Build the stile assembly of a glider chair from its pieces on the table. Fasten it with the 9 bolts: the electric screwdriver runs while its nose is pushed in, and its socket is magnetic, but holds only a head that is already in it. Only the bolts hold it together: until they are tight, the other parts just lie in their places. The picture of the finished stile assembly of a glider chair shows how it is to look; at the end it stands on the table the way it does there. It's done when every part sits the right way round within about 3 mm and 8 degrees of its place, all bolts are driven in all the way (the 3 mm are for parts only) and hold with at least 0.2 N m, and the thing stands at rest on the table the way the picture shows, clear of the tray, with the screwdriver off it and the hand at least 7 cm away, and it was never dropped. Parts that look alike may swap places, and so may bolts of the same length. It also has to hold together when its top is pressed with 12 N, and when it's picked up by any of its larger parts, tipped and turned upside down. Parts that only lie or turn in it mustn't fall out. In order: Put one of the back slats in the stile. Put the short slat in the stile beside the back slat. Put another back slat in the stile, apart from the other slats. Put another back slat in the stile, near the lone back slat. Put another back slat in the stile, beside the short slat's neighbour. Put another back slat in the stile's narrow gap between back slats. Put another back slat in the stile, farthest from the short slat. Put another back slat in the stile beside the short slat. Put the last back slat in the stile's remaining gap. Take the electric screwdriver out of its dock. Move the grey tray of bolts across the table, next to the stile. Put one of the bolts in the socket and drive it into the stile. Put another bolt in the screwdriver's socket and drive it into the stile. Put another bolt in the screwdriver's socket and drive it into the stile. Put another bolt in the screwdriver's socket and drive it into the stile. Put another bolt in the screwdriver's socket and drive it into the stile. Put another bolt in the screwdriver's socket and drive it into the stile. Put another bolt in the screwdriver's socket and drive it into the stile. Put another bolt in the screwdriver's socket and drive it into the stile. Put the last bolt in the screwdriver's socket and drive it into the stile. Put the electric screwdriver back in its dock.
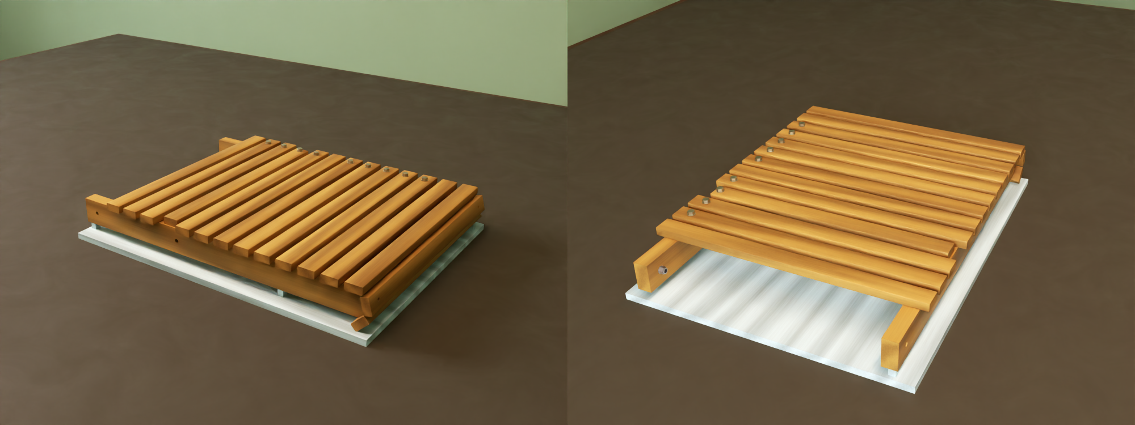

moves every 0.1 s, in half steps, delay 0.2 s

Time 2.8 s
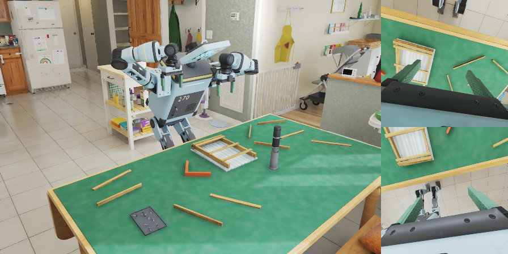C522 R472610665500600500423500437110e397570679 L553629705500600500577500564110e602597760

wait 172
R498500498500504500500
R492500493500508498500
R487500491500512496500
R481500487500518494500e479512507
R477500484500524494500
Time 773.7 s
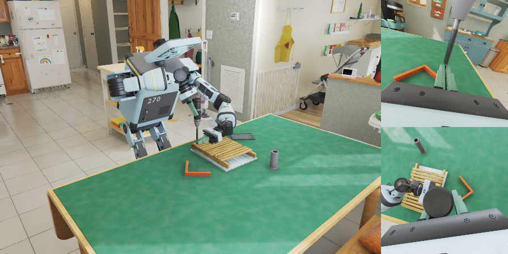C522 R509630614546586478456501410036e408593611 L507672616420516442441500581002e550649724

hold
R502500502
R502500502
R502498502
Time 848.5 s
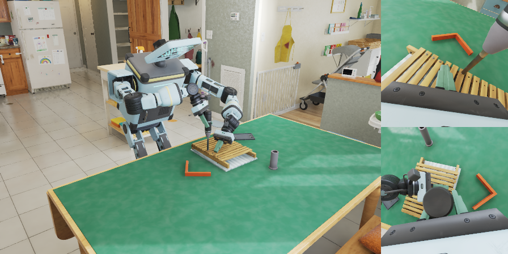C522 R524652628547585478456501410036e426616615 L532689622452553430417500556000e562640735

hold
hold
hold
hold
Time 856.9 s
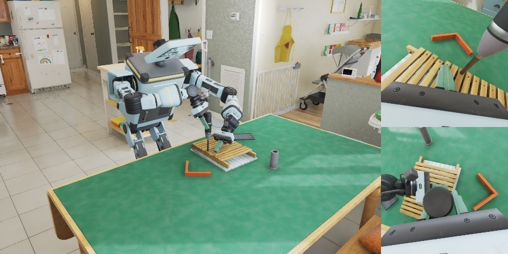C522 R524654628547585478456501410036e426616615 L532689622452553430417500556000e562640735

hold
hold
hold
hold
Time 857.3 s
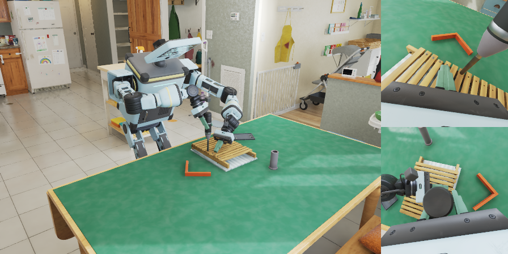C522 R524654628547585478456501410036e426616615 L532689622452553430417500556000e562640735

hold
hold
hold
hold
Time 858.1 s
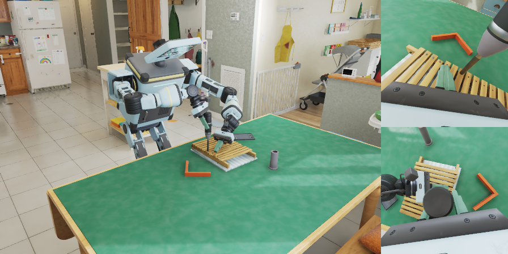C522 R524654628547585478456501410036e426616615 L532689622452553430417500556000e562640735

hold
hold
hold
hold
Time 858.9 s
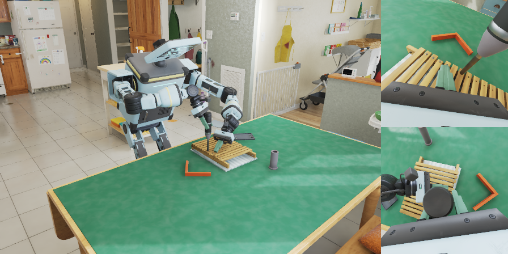C522 R524654628547585478456501410036e426616615 L532689622452553430417500556000e562640735

R500504500
R500496500
R500486500
R500476502
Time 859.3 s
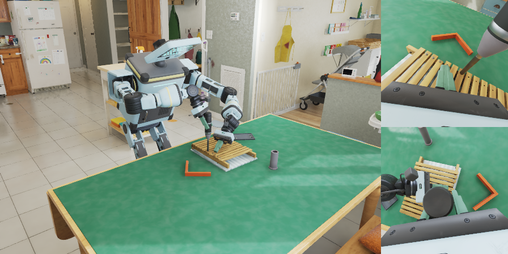C522 R524654628547585478456501410036e426615615 L532689622452553430417500556000e562640735

R500456502
R500442502 L500500502
R500442500 L502494506
R500448500 L505482510
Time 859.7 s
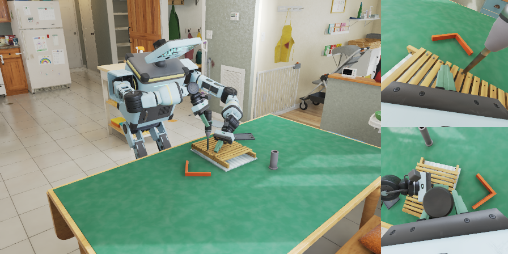C522 R524649628546586478456501410036e427613615 L533689622452553430417500556000e562640735

R500462500 L511468517500500498500
R500476500 L516458527500502494514
R500488500 L523452538501506486510
L530450550504512478520
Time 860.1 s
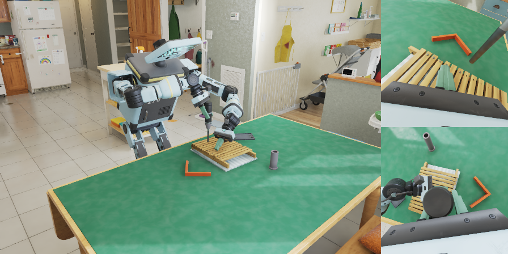C522 R524639628546586478456501410036e427607615 L534685625453554430417500556000e564637738

L536454563506520468500
L541458573507526462531
L542460579507530458500
L546466582509532457510
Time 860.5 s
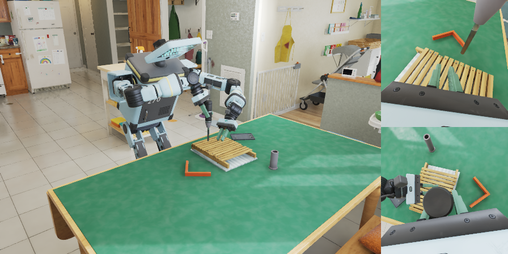C522 R524637628546586478456501410036e428606615 L541674637457564437425514565032e571623749

L546480584511536455500e511450543
L548492588513538455500
L547502592517542457500
L547514592519544459500
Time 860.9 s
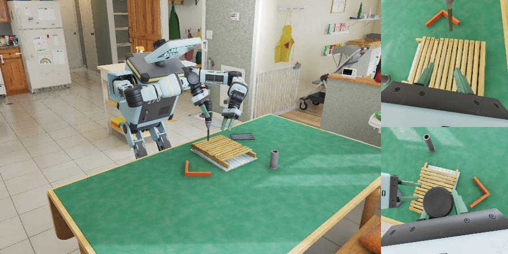C522 R524637628546586478456501410036e428606615 L550668653466579449447528580049e574615757

L546526588519544463500
L544536583518544467500
L542546581520542469500e500496524
L542554579520540473500
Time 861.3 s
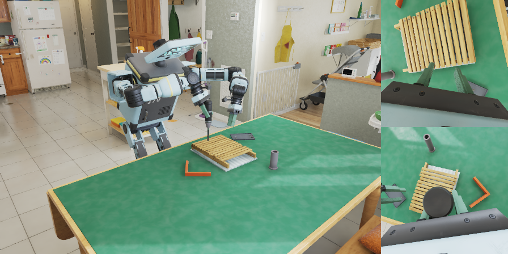C522 R524637628546586478456501410036e428606615 L560670672479592468483528594049e575611766

L540560577520540477500
L539566573522538480500
L534562561519532483500
L527556546515524487500
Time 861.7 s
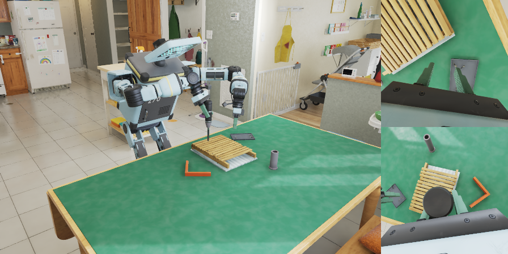C522 R524638628546586478456501410036e427606615 L569683691492599489521512597049e575612773

L518548529509514491500e500508498
L509540515504508496500
L502528504
L498518502
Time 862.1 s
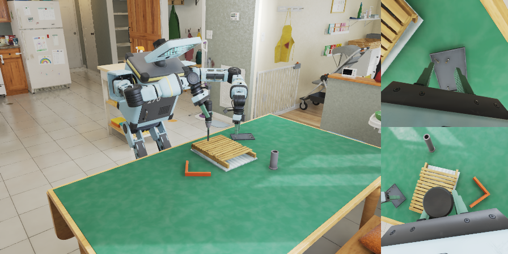C522 R524638628546586478456501410036e428606615 L575695700500600499537501593049e575615773

L498508500
hold
hold
hold
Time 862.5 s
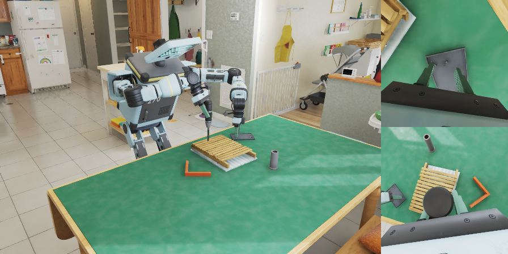C522 R524637628546586478456501410036e428606615 L574698700500600500538501593049e575616772

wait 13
L500500500500502498461
L500500500500504498500
L500502500502506500500
L500504500
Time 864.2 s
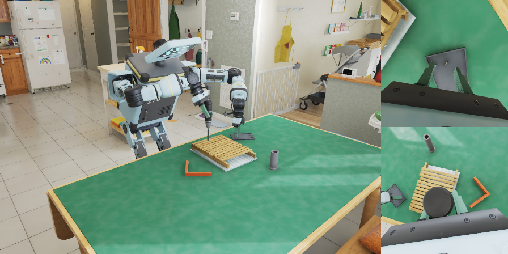C522 R524638628546586478456501410036e428606615 L574698700501600500538500592039e575616772

L498504500
L498504500
L498504500
L500504500
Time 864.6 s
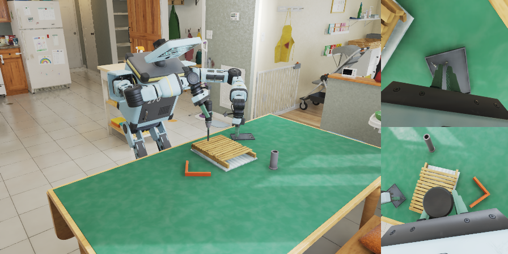C522 R524638628546586478456501410036e428606615 L574699700500600500540500591010e575616772

L500504500
L500504500
L500504500
L500506502
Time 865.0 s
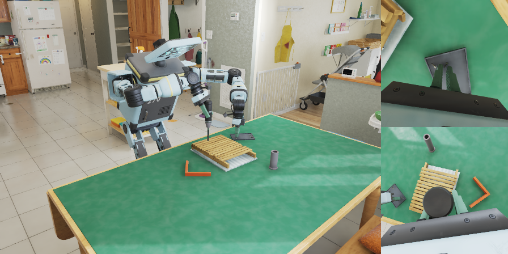C522 R524638628546586478456501410036e428606615 L574700700500600500540500591010e575616771

L500506502
L500504502
L500504500
L500504500
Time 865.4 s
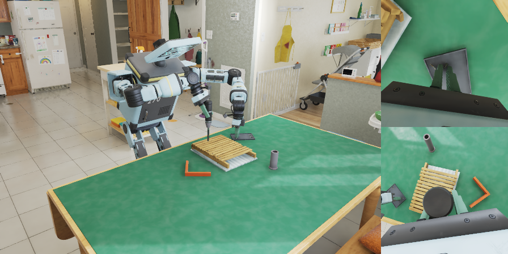C522 R524638628546586478456501410036e428606615 L574701700500600500540500591010e574617771

L500504500
L502504502
L500500500
hold
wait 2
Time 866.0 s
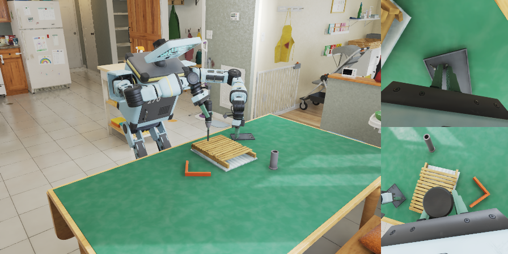C522 R524638628546586478456501410036e428606615 L574701700500600500540500591010e574617771

hold
hold
L502500502500500500490
hold
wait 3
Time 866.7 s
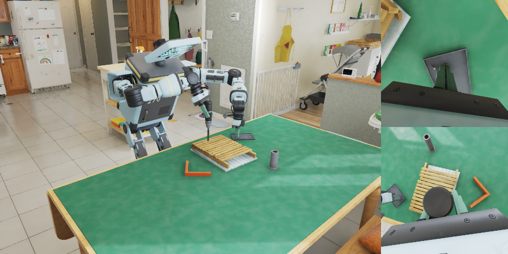C522 R524638628546586478456501410036e428606615 L574701700500600500541500591001e574617771

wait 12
L500496500
L500490500
L498476498498500500500
L496464496498500502500
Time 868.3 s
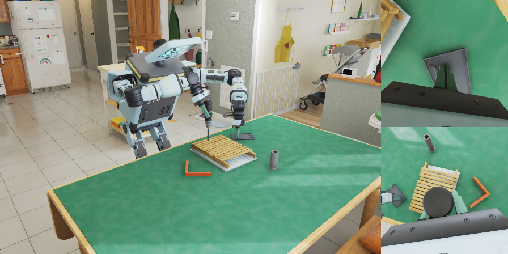C522 R524638628546586478456501410036e428606615 L575701700500600500540500591001e574617771

L487454487493500510500
L478446474489498519500
L463444459480498531500
L450444444471498540500
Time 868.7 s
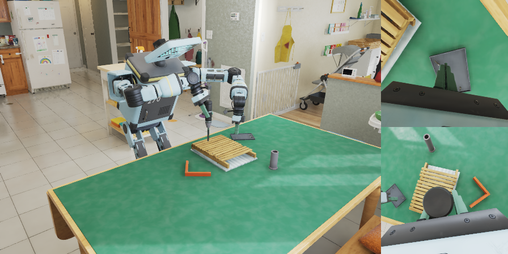C522 R524638628546586478456501410036e428606615 L572691697493600495540507592001e575614774

R496494500 L443444434466496548500
R494492498 L439440427464496552500e500512494
R492488493 L437440425464496554500
R490486493 L437438427466494554500
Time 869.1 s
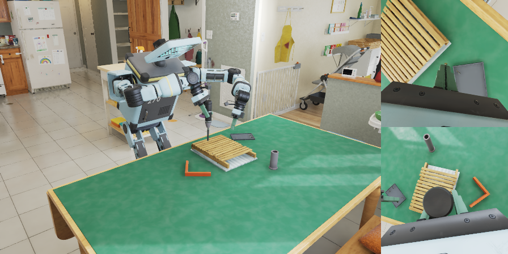C522 R524637627546586478456501410036e427606615 L560679684462588472530540587001e574616774

R489480491 L439444429472492552500
R487480489 L439452427480488551500
R483476485 L437462423490484549500e495528454
R479474482 L437472423501482546500
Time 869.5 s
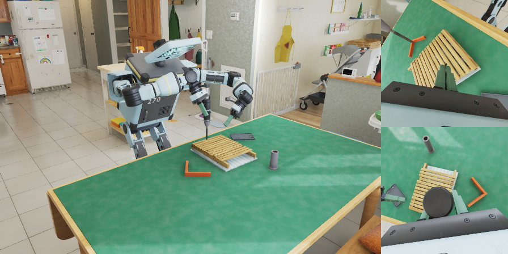C522 R522634625546586478456501410036e425605614 L547667668436561453504564577001e574622769

R477470482 L435480423507482547500
R477468482 L437484423511484547500
R479466482 L441488424513484543500
R477468482 L443498424515486539500e477530434
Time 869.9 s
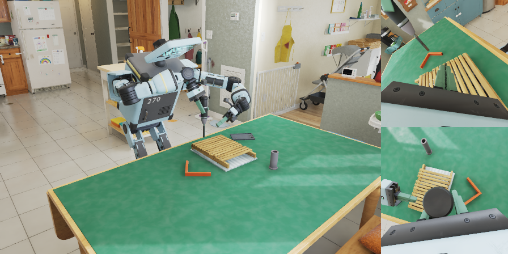C522 R518629622546586478456501410036e422603613 L535662653426540447476559577001e573627760

R477470482 L443510426519488538500
R479470484 L443522426524488534500
R483476487 L443528428526490532500
R485478487 L443530430526490530500
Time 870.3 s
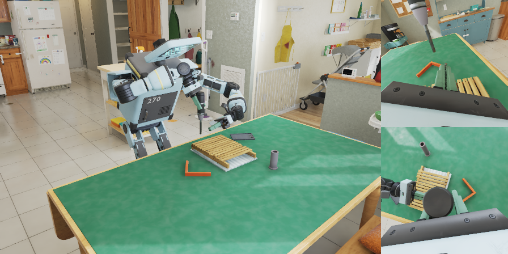C522 R513622618546586478456501410036e417600612 L523663636421525443454538580001e568634745

R489482489 L447530436524492528500e457522435
R490484493 L452526442522492524500
R492486495 L463518455517494517500
R494488498 L474514470511496511500
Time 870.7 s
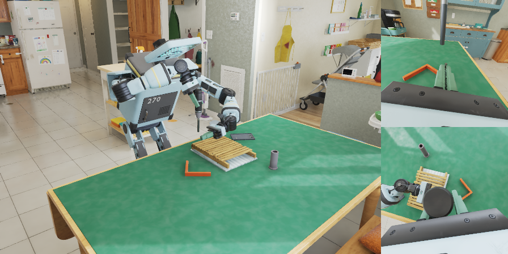C522 R510619615546586478456501410036e415599612 L511669621420518442443511582001e559641730

L487508483506498506500
hold
R500498500
L500500502500500500500
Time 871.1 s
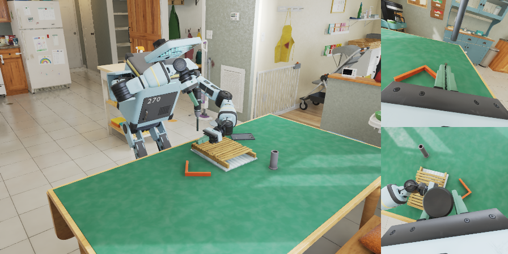C522 R509617615546586478456501410036e414598612 L507672615420516442441500581001e552643722

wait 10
R498502500
R498512500
R498522500
R498528502
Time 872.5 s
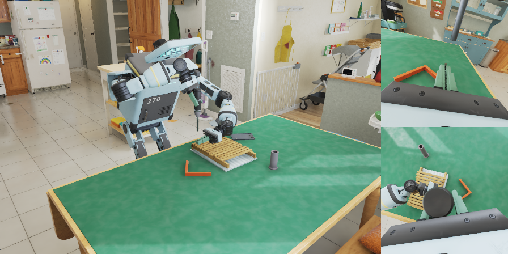C522 R509618615546586478456501410036e413599611 L507672616420516442441500581001e553643722

R498526502
R498518500
R498506498
R500502500
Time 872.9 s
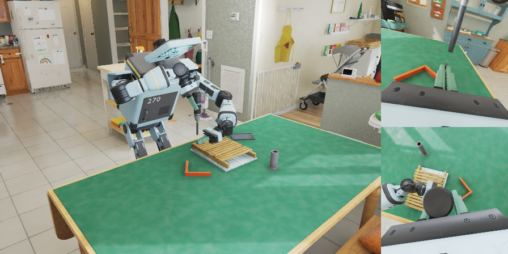C522 R509624615546586478456501410036e412602611 L507672616420516442441500581001e553643722

hold
R500498502
hold
hold
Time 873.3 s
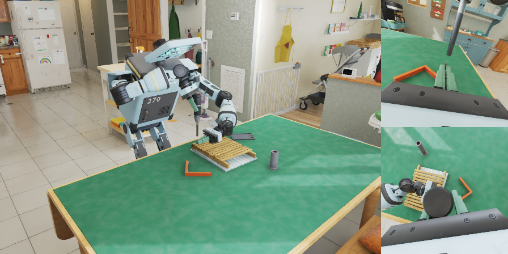C522 R509625615546586478456501410036e412602611 L507672616420516442441500581001e553643722

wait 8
R498500500
R496506498
R494510498
R496510500
R498506500
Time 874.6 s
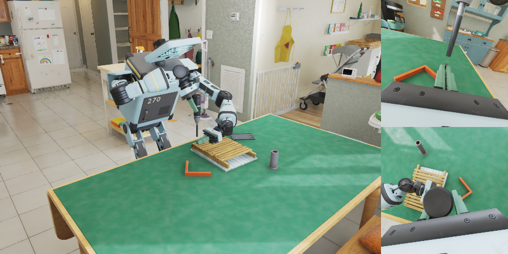C522 R508626614546586478456501410036e412602610 L507672616420516442441500581001e553643722

R500504500
hold
R500500502
L500498500
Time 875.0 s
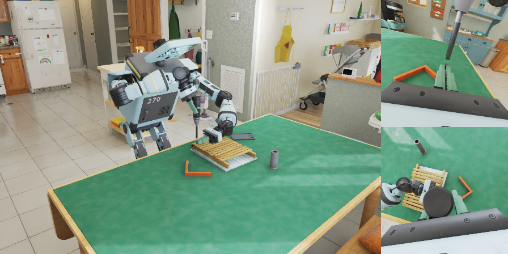C522 R508628614546586478456501410036e411603610 L507672616420516442441500581001e553643722

hold
R502498502
R504500502
R504498502
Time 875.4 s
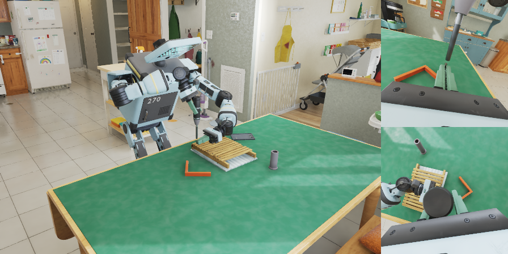C522 R508628614546586478456501410036e411604610 L507671615420516442441500581001e553643722

R502498502
R502498500
R500500500
R498498498
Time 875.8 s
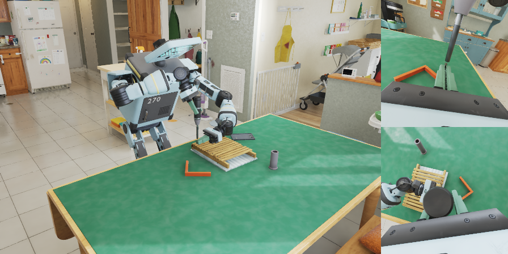C522 R509628615546586478456501410036e412604610 L507671615420516442441500581001e553643722

R496498498
R496498500
R496500500
R496500500
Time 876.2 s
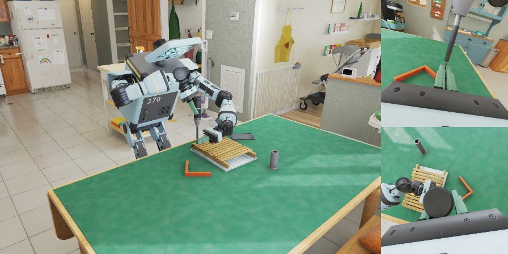C522 R509628614546586478456501410036e411604610 L507671615420516442441500581001e553643722

R498498502
R500498504
hold
R502500504
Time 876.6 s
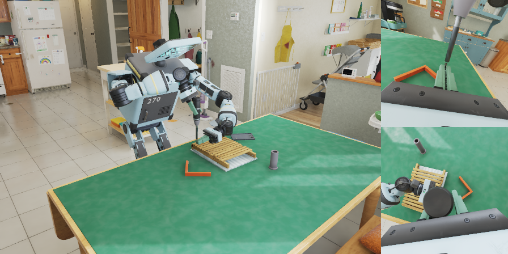C522 R508629614546586478456501410036e411604610 L507671615420516442441500581001e553643722

hold
R502498502
R500498500
R498500498
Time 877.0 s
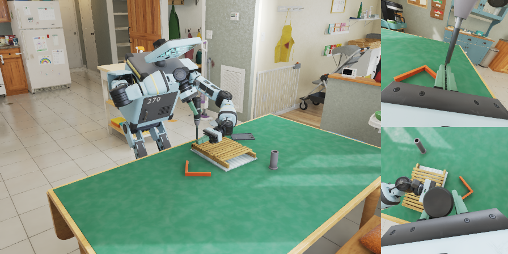C522 R509629615546586478456501410036e412604610 L507671615420516442441500581001e553643722

hold
hold
hold
R500498502
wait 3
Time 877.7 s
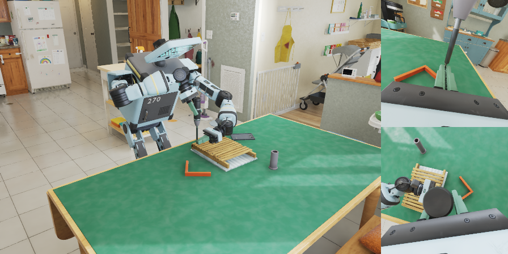C522 R509630614546586478456501410036e411605610 L507671615420516442441500581001e553643722

hold
Re508526501
R498498500
R496500498
R496500498
hold
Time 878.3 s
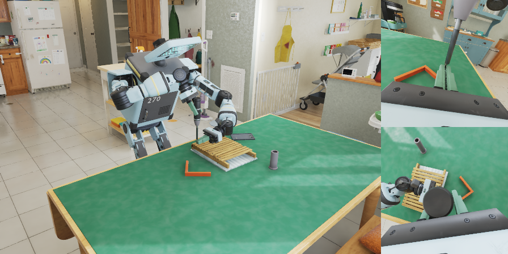C522 R509629615546586478456501410036e412608610 L507671615420515442441500581001e552643722

hold
R500500500
R502500502
R504500502
hold
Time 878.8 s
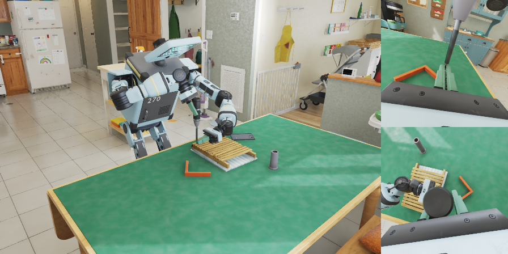C522 R508630614546586478456501410036e412608610 L507671615420516442441500581001e552643722

R502500502
hold
R500498500
hold
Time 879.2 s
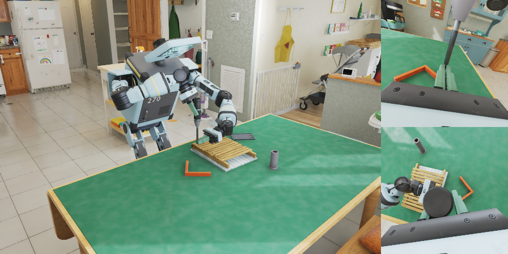C522 R509630614546586478456501410036e413608610 L507672616420516442441500581001e552643722

R498500498
R496500498
R494500500
hold
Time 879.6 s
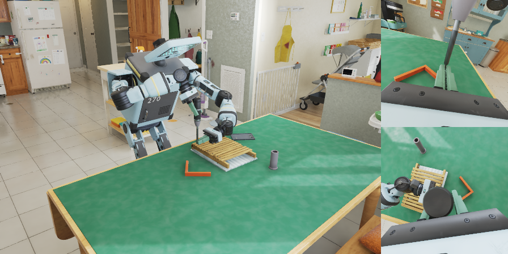C522 R509630614546586478456501410036e413608610 L507672615420516442441500581001e552643722

R498500502
hold
R500500504
R502498504
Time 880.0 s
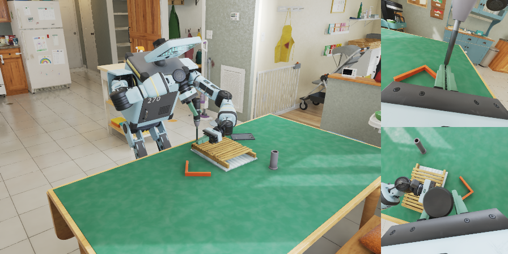C522 R508630614547586478456501410036e412609610 L507672615420516442441500581001e552643722

hold
R502500500
R498500500
hold
